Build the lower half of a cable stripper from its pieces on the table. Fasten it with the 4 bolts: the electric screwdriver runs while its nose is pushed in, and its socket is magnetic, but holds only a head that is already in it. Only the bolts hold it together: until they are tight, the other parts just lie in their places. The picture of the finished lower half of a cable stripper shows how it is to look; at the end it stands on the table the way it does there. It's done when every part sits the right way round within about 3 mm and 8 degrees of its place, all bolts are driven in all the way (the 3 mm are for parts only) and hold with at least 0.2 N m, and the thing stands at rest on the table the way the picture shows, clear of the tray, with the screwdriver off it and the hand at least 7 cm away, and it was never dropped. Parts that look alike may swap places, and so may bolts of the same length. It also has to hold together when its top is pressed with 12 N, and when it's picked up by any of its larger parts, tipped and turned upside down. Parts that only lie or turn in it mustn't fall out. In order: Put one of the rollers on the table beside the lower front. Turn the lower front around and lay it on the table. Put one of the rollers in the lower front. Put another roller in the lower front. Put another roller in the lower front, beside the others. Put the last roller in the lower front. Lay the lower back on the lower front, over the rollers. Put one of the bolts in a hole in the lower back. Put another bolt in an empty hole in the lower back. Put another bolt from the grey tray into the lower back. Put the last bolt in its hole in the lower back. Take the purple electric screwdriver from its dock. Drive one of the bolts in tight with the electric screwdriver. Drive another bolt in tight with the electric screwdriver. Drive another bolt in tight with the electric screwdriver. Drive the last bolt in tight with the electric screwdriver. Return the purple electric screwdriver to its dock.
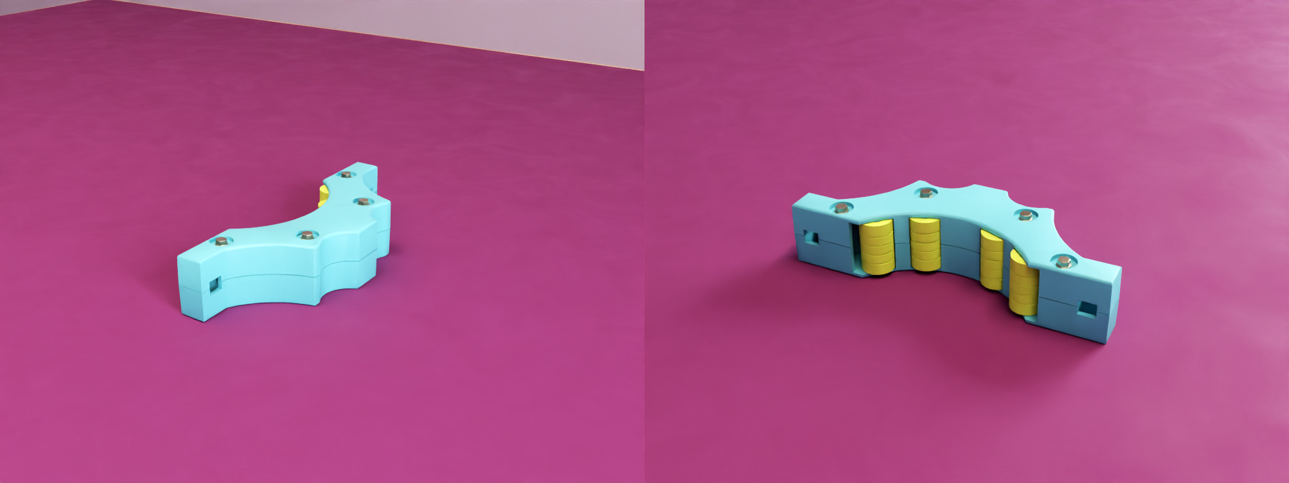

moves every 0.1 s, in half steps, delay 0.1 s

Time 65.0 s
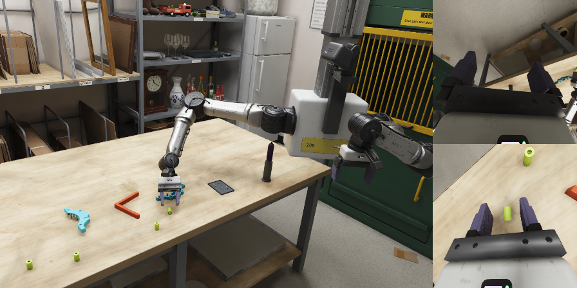C522 R469685552517570431402501478050e483610647 L615619495497600503400497499094e687607520

R498470500
R500484500
hold
hold
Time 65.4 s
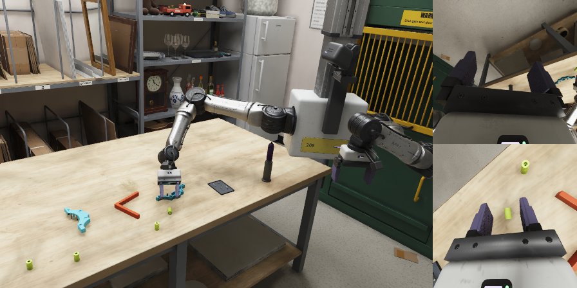C522 R469678552517570431402501478050e484605649 L615619495497600503400497499094e687607520

hold
hold
R500494500 L500494500
R500480500e500480500 L500480500
R500464500e500462498 L500464500
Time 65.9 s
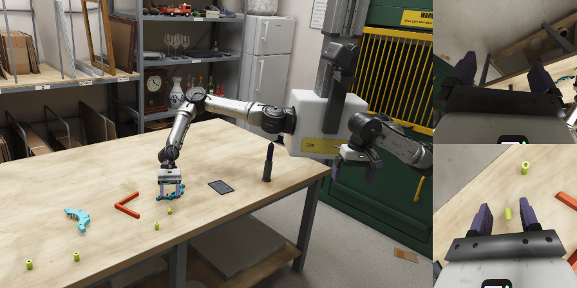C522 R469677552517570430402501478050e484605649 L615618495497600503400497499094e687606520

R500454500e500452498 L498454500e500452500
R500454498e500454500 L500454500
R500462500 L500460500
R500478500e498478500 L500480500
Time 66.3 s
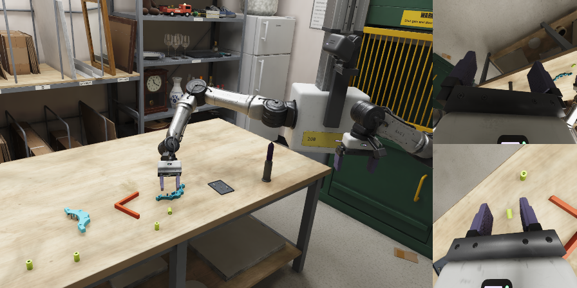C522 R469667552517570430402501478050e484596649 L615608495497600502400497499094e687597520

hold
hold
hold
hold
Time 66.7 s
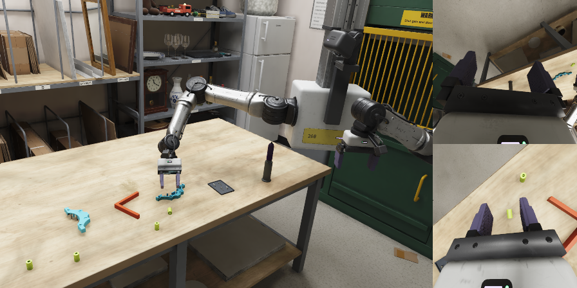C522 R469665552517570430402501478050e484593649 L615607495497600503400497499094e687594520

hold
B500500499
B498499494
B496496486
L500500502 B493494477
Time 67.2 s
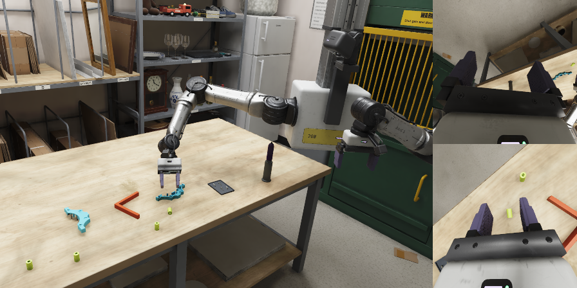C522 R469665553516570430402501479050e484593650 L614606495497600502400497500094e686594520

B490492469
B489489462
B487486454
B485484447
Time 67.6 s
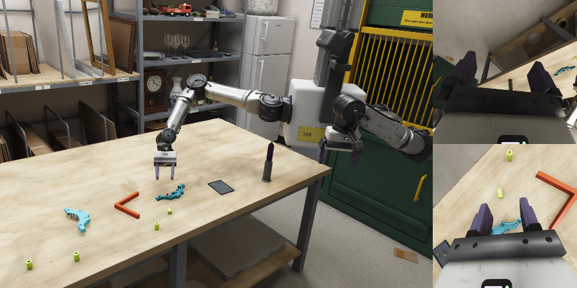C522 R460665572510570429401501487050e483593667 L599606501497600503400497508094e673594519

B483481441
B482478436
B482475431
B482473427
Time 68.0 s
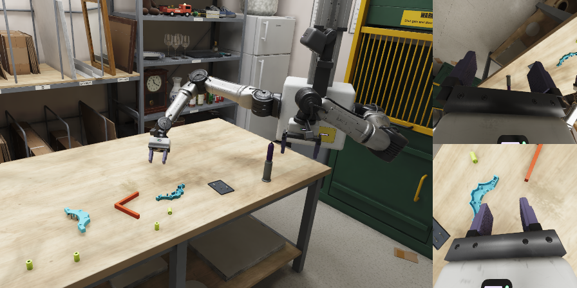C522 R445665610497570429400501505050e485593699 L570606516498600503403497526094e646594521

R498500500 B482470423
B483467420
B485465418
B487464418
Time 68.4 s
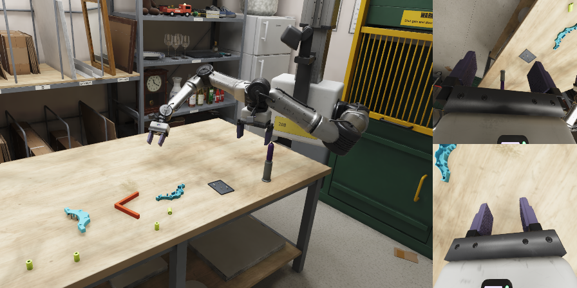C522 R434665662481570431404501528050e494593740 L534606542499600504412497547094e609594529

B489463418
B492463419
B494464420
B496465423
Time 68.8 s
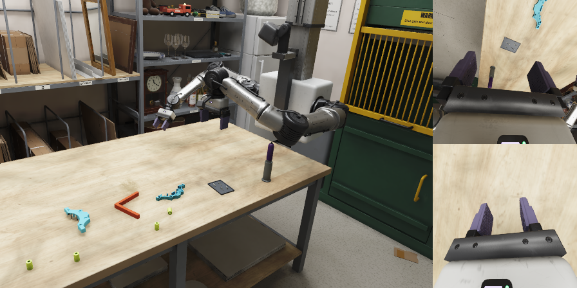C522 R432665718465570438414501551050e509593778 L499606576500600504426497568094e569594545

B499467426
B501469430
B502472435
B503475441
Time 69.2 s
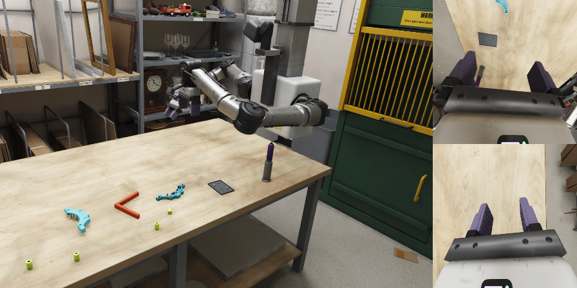C522 R439665765451570447427501569050e528593807 L473606612501600504444497582094e534594566

B504478447
B504482454
B504485461
B503488468
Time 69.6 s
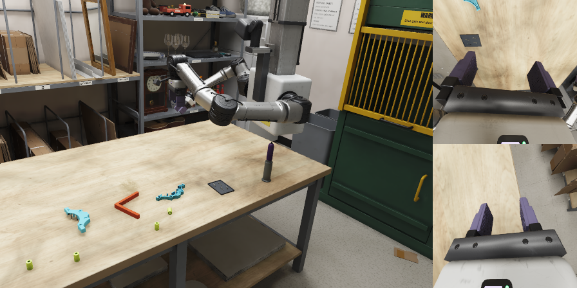C522 R450665796443570456440501580050e545593822 L458606640501600504458497591094e511594584

B503491476
B502495485
B501498493
hold
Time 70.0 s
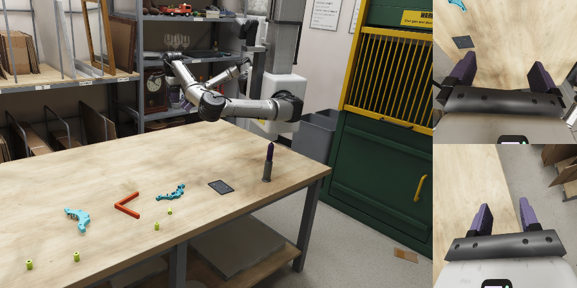C522 R457665809440570461446501584050e553593828 L453606653501600504465497594094e501594593

hold
hold
hold
hold
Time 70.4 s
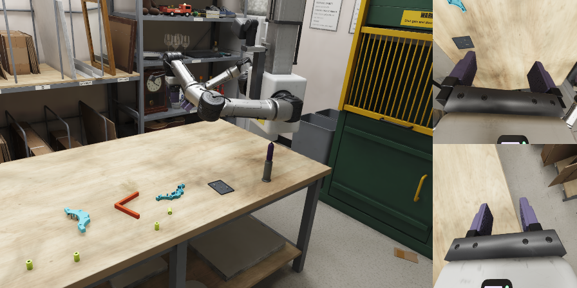C522 R457665809440570461446501584050e553593828 L453606652501600504465497594094e501594593

hold
hold
hold
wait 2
L501502496500502500460
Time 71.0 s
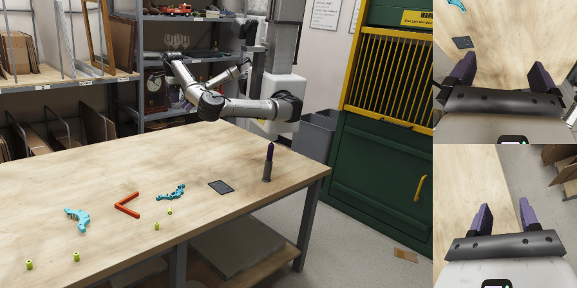C522 R457665809440570461446501584050e553593828 L453606653501600504465497594094e501594593

L499510490500510500460e506500487
L501522478500520500460e510496471
L501536460500534500500e518494454
L501550448500546500460e528490441
